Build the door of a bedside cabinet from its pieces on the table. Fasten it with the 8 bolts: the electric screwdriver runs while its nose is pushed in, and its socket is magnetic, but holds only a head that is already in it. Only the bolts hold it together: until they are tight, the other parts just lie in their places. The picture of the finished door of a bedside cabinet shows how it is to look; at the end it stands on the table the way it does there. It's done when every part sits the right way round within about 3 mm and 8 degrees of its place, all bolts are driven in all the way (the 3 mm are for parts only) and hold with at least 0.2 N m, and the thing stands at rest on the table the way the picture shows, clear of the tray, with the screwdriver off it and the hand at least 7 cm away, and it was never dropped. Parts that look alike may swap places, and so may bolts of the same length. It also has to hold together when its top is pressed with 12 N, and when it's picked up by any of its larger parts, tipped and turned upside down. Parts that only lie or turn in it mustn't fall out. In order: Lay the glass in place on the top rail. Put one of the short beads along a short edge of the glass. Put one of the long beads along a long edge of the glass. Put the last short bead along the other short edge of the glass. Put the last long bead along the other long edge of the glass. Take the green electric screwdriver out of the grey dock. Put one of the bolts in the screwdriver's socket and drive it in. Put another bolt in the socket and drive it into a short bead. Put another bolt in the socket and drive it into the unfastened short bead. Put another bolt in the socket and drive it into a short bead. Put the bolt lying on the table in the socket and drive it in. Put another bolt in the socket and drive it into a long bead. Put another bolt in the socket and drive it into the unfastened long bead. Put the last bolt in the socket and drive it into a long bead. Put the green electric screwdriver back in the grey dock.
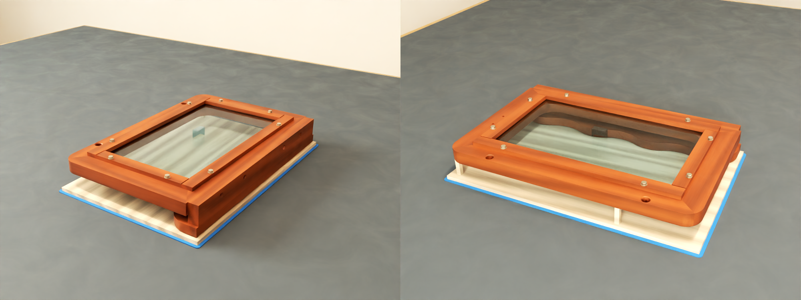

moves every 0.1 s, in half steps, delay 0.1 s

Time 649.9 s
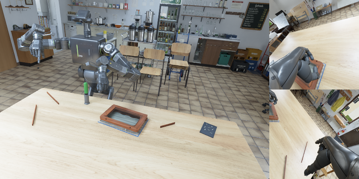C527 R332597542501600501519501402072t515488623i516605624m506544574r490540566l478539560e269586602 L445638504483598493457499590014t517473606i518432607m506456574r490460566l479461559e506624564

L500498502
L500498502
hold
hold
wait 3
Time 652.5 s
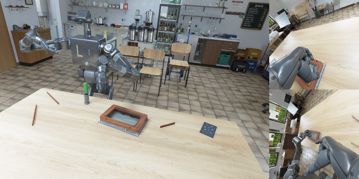C527 R365571555597489523525566429072t515488623i516606624m506544574r490540566l478539560e265593614 L445637504483598493457499590014t517473606i518432607m506456574r490460566l479461559e506624564

R460408447603534399500e492508534
R439418430612532393500
R420438414614530390500
R402460403618528384500
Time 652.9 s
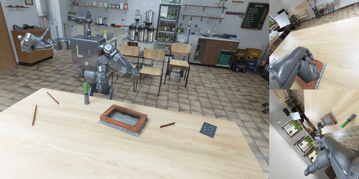C527 R354552540565430472565571473072t515488623i516606624m506544574r490540566l478539560e263595620 L445637504483598493457499590014t517473606i518432607m506456574r490460566l479461559e506624563

R393488400618528382500
R392518404614526382500
R400548413608524383500
R411570424602524385500
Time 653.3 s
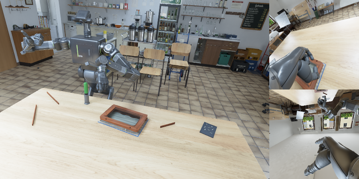C527 R330554519502449414599514494072t515488623i516606624m506544574r490540566l478539560e263597623 L445637504483598493457499590014t517473606i518432607m506456574r490460566l479461559e506624563

R424586439596524390500
R435598451589528394500
R446602464583530401500e507520482
R456604475579534407500
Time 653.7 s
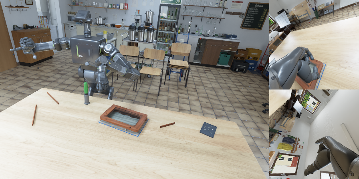C527 R315575507473518405584456468072t515488623i516606624m506544574r490540566l478539560e264601621 L445637504483598493457499590014t517473606i518432607m506456574r490460566l479461559e506624563

R459602485572536413500
R464598494566540418500
R470588500561542424500
R476580504557542432500
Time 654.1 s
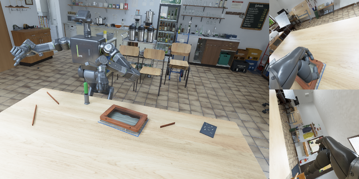C527 R308597507478571433541444428072t515488623i516606624m506544574r490540566l478539560e266604616 L445637504483598493457499590014t517473606i518432607m506456574r490460566l479461559e506624564

R477572508552542437500
R481562511546542447500
R485554513543542453500e516518469
R491548515539540459500
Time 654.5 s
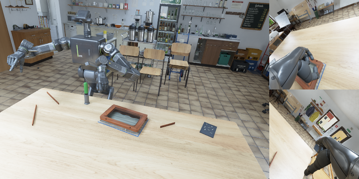C527 R305611510495593464499464407072t515488623i516606624m506544574r490540566l478539560e269607611 L445637504483598493457499590014t517473606i518432607m506456574r490460566l479461559e506624564

R493542516535536464500
R495534516532532470500
R497526516528528474500e514510477
R499520516523524480500
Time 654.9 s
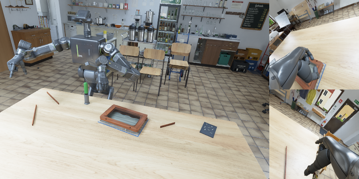C527 R304619514511598484472488405072t515488623i516606624m506544574r490540566l478539560e271609606 L445637504483598493457499590014t517473606i518432607m506456574r490460566l479461559e506624564

R501518514519520485500
R499512510515514489500
R501506508509510493500
hold
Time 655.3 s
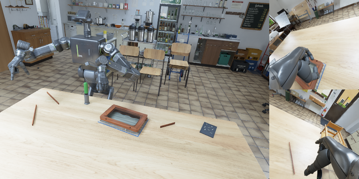C527 R305622516519598493461500408072t515488623i516606624m506544574r490540566l478539560e273610604 L445637504483598493457499590014t517473606i518432607m506456574r490460566l479461559e506624564

R500500504
hold
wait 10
Rt500501500i500499500
R502508498500504500500t500506502i500494502
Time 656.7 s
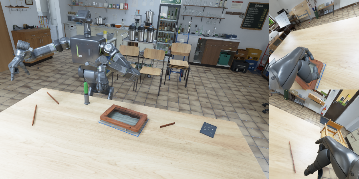C527 R305622516518598493461500408072t515488623i516605624m506544574r490540566l478539560e272610604 L445637504483598493457499590014t517473606i518432607m506456574r490460566l479461559e506624564

R503520492500508500500t500511501i500489501
R503540486502516500500t500514501i499485499
R503554482502520500500t500512498i500488496
R504568476500526500500t500509493i500490489
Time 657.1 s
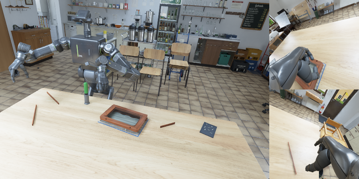C527 R305629514518598492453501412049t515502624i515589624m506544574r490540566l478539560e274614603 L445637504483598493457499590014t517473606i518432607m506456574r490460566l479461559e506624564

R504576472498530500500t500510487i501489484
R504584470500534500500t501510485i501489487
R506586470500534500500t501510488i501490493
R506588468500534500500t501512493i501491498
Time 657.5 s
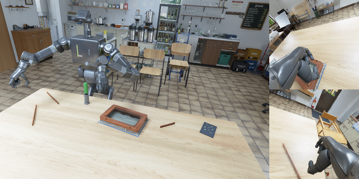C527 R306647507516598488433501426027t517517608i516574608m506544574r490540566l478539560e280621599 L445637504483598493457499590014t517473606i518432607m506456574r490460566l479461559e506624564

R508590468500534500500t499504498i500498499r500500499
R508588466500534502500t500511497i501491497m500500497r500500497l500500498
R510588469500534502500t501516495i502486494l501500497
R510584469498532502500t502519493i503483492m500500497r500500497
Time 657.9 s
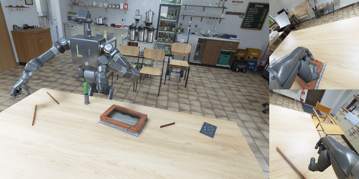C527 R308662501513598485420501440011t516528605i518564605m506544572r490540564l478539558e289629594 L445637504483598493457499590014t517473606i518432607m506456574r490460566l479461559e506624564

R512584471498530500500t502515495i502487495m500500497r500500497l501501497
R510576475498528500500t500491503i498510505m500500502r500500502l500500502e548522473
R505568480500524500500t499486506m500500502r500501503l500500502
R501558486500518500500l500500502
